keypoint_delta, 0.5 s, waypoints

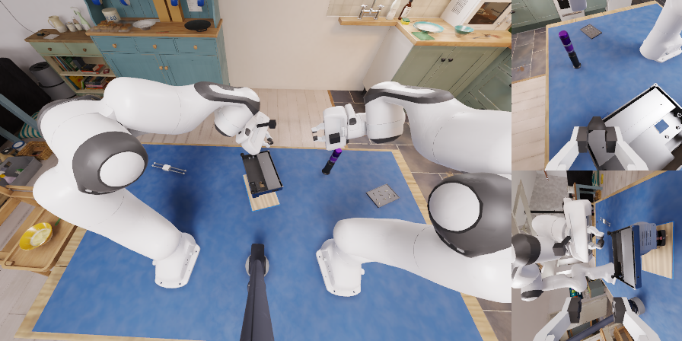R 240 525 523, -94 35 4, 35 94 -2, 34. L 57 602 554, 74 66 -17, -28 7 -96, 19. Camera 901, 0 83 55, 100 0 0

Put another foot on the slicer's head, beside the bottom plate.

R592467498499500498499500498 L535486502432557525431558515
